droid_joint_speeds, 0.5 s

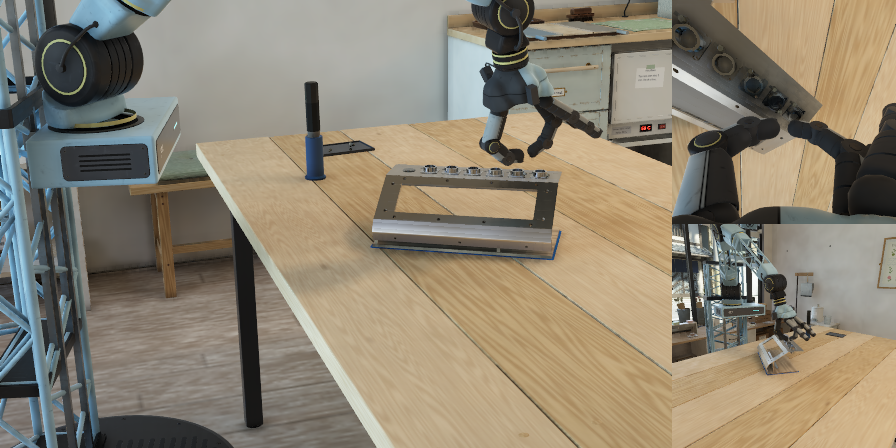R joints 28 42 34 99 -21 34 -4, 806 7 147, 21 17 -96, 93 28 25, 9, tips 0 -17 158, 30 124 157, 0 15 160, -30 125 157. Torso joints 465. Camera 409 -1680 579, 3 95 -31, 100 -4 -3

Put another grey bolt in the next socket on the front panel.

[-0.33, -0.19, -0.11, 0.21, 0.03, -0.11, 0.38, 0.94, 0.000, 0.000, 0.000, 0.000, 0.000, 0.000, 0.000, 0.000, 0.000, 0.000, 0.000, 0.000, 0.000]
